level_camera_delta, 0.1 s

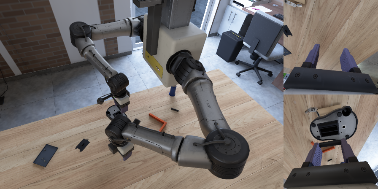R -96 712 569, 0 100 0, -59 0 80, 51. L -69 682 311, 0 100 0, 68 0 -74, 55. Base. Camera 1701, 1 73 68, 100 -2 0

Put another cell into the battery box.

R502515499500500500490 L500500500
